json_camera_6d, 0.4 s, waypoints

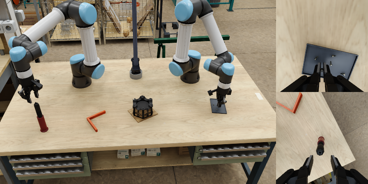R -586 28 1451, 2 79 61, -45 55 -70, 46. L 543 78 1736, 0 79 61, -11 -61 79, 6. Camera 1168, -1 -79 -61
{"right": {"position": [-0.586, 0.028, 1.451], "rotation": [0.893, 0.259, -0.369, -0.450, 0.553, -0.701], "gripper": 0.046}, "left": {"position": [0.543, 0.078, 1.736], "rotation": [-0.994, 0.071, -0.085, -0.111, -0.608, 0.786], "gripper": 0.006}}

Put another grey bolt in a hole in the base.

{"right": {"position": [-0.585, 0.028, 1.451], "rotation": [0.893, 0.259, -0.369, -0.450, 0.553, -0.701], "gripper": 0.046}, "left": {"position": [0.404, 0.046, 1.687], "rotation": [-0.959, -0.234, -0.159, 0.057, -0.711, 0.701], "gripper": 0.006}}
